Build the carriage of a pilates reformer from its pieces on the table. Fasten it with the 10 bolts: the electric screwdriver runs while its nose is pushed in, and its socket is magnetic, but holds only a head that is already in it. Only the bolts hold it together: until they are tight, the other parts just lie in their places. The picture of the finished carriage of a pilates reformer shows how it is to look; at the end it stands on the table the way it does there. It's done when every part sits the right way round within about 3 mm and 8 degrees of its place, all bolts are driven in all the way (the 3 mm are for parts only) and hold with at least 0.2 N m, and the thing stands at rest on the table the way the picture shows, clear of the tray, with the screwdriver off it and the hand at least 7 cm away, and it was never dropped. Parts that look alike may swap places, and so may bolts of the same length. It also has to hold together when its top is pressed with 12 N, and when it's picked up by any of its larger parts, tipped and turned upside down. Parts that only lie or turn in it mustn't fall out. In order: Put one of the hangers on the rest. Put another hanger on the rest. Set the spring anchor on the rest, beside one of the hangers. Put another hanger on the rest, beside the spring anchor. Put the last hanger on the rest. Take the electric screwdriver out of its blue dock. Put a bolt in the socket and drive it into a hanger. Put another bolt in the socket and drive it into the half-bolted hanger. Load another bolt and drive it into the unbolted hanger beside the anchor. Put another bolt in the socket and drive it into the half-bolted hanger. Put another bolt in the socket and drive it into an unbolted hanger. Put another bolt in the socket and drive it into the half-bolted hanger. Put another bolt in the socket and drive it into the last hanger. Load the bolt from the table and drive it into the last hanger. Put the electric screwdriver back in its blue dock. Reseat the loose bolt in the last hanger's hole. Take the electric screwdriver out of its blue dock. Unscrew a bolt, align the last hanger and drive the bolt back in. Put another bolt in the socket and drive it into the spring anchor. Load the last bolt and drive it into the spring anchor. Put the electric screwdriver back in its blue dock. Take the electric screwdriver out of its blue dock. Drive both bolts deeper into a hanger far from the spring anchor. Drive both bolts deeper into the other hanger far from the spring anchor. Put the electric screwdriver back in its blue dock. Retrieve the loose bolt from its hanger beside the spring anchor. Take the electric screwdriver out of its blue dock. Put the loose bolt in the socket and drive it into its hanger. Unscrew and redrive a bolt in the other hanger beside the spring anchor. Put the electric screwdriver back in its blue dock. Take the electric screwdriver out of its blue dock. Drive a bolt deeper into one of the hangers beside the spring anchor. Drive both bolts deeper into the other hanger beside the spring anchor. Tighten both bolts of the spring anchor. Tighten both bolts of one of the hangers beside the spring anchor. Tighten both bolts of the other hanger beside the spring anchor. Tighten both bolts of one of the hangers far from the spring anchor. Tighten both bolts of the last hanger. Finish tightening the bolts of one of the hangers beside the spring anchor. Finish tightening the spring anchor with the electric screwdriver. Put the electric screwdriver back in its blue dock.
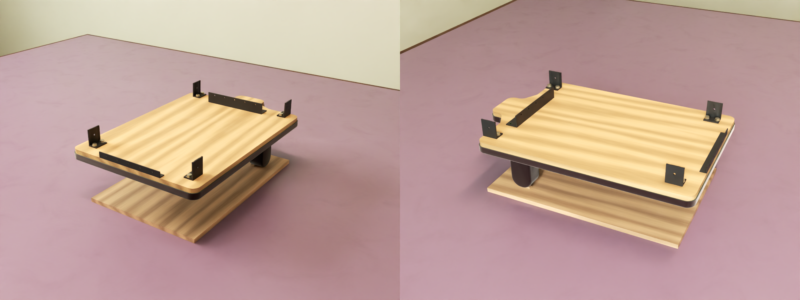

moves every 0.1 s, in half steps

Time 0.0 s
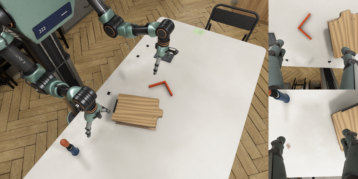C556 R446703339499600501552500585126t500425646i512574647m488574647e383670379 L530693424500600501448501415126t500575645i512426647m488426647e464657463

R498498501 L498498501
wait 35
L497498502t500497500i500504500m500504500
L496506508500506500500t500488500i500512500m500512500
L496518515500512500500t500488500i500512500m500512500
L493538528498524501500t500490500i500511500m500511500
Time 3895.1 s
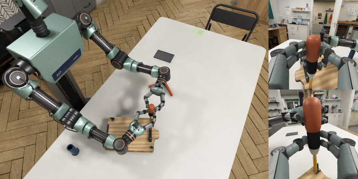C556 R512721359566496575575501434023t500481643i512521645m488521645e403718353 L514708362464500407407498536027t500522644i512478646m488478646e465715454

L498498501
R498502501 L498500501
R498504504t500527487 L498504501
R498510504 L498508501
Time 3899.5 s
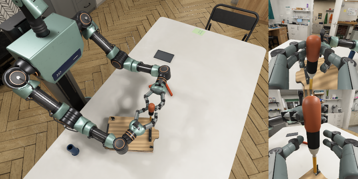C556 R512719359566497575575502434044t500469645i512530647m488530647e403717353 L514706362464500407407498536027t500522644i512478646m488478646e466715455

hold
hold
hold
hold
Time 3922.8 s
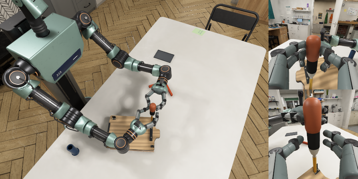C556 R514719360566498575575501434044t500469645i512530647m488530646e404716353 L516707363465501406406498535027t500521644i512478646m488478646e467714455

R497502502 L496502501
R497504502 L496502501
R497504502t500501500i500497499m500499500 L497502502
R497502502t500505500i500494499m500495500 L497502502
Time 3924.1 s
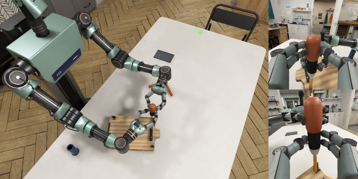C556 R514721360566498575575501434025t500481645i512523646m488523647e404717353 L516708363465500406407498535027t500521644i512478646m488478646e467714455

Rt500530483i500474490m500473489
Rt500531482i500474489m500473488
R497498500t500531482i500474489m500472488
hold
Rt500531483
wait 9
Lt500470486
hold
hold
hold
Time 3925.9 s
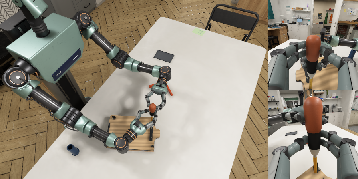C556 R514721360566498575575501434023t500482645i512522646m488522646e404717353 L516708363465500407407498535027t500521644i512478646m488478646e467714455

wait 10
Li500526489
hold
hold
hold
hold
hold
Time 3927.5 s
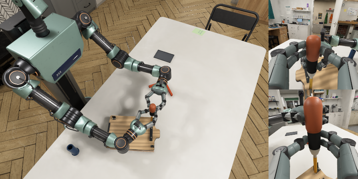C556 R514721360566498575575501434023t500482645i512522646m488522646e404717353 L516708363464500407407498535027t500522644i512478646m488478646e467714455

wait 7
Rt500530483
hold
hold
hold
hold
hold
Lt500473487i500523490m500523491
Lt500487496i500511497m500511497
Lt500501500i500499500m500499500
Lt500502500i500498500m500498500
Lt500503500i500497500m500497500
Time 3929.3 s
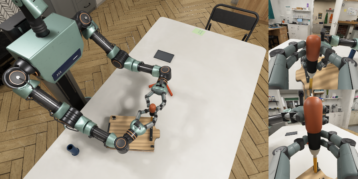C556 R514721360566498575575501434023t500482645i512522646m488522646e404717353 L516709363465500407407498535031t500524645i512476646m488476646e467714455

Lt500503500i500497500m500497500
Lt500506500i500494500m500494500
hold
Lt500505501
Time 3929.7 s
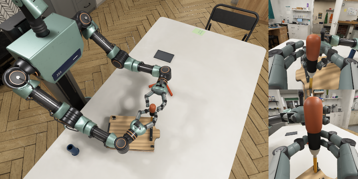C556 R514721360566498575575501434023t500482645i512522646m488522646e404717353 L516709363465500407407498535042t500530645i512471646m488470646e467714455

Li500498500
hold
L497496500
L496494498500500497500
L495494496
L495494496500500497500
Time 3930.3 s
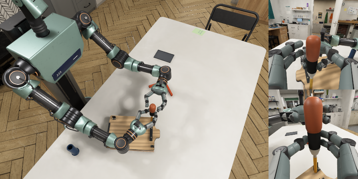C556 R514721360566498575575501434023t500482645i512522646m488522646e404717353 L516708362465501407407499535045t500532646i512469646m488469646e466714455

hold
hold
R498498501 Lt500498500i500501500m500501500
Lt500495500i500505500m500505500
Lt500495500
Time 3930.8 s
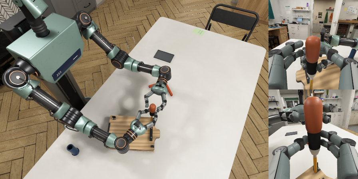C556 R514721360566498575575501434023t500482645i512522646m488522646e404717353 L516708362465501407407499535043t500530646i512471646m488471646e466714454

Lt500495500i500505500m500505500
Rt500530484 Lt500495500i500505500m500504500
Lt500495500i500505500m500504500
Lt500495500i500499500m500505500
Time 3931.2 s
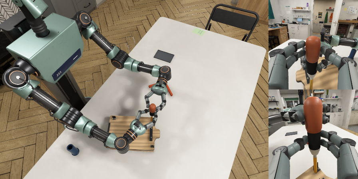C556 R514721360566498575575501434023t500482645i512522646m488521646e404717353 L516708362465501406406499535032t500524646i512475647m488475647e466714454

Lt500492497i500506498m500506498
Lt500479492i500516495m500516495
Lt500468484i500526490m500525490
Lt500468483i500527490m500526490
Lt500467483i500528489m500527489
Lt500468483
hold
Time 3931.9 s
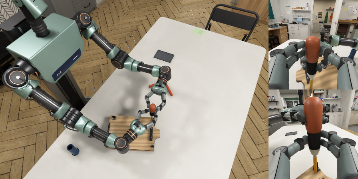C556 R514721360566498575575501434023t500482645i512522646m488521646e405717353 L516708362465501406406499535028t500521645i512477646m488477646e466714454

hold
Rm500472488
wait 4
R498502501 L496502501
R498508501 L496506501
R498512501 L497510502
R500512500 L498512501
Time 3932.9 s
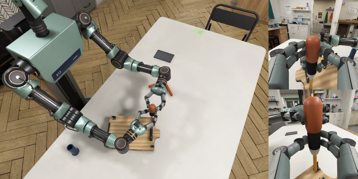C556 R514722360566497575575501434023t500482645i512522646m488521646e405716353 L515709362465501406406500535028t500521645i512476646m488476646e466714455

hold
hold
R499504498 Li500527490
hold
